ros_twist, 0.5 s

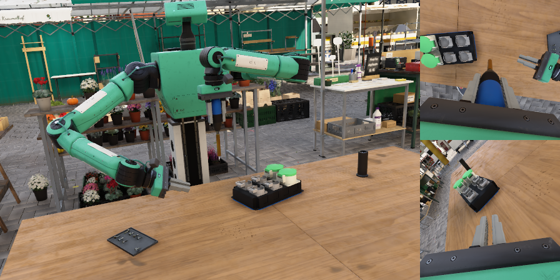R 543 -188 117, 9 92 -39, 88 -25 -40, 9. L 538 -55 344, 0 0 -100, 0 -100 0, 36. Base. Camera 1671 -445 600, -92 29 -27, 32 94 -7

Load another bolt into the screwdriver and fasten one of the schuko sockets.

right_twist: {linear: {x: 0.017, y: -0.103, z: -0.032}, angular: {x: -0.53, y: 1.00, z: -0.63}}
right_gripper: {position: 0.009}
left_twist: {linear: {x: 0.006, y: 0.209, z: 0.034}, angular: {x: -0.01, y: 0.01, z: 0.00}}
left_gripper: {position: 0.000}
cmd_vel: {linear: {x: 0.000, y: 0.000}, angular: {z: 0.000}}
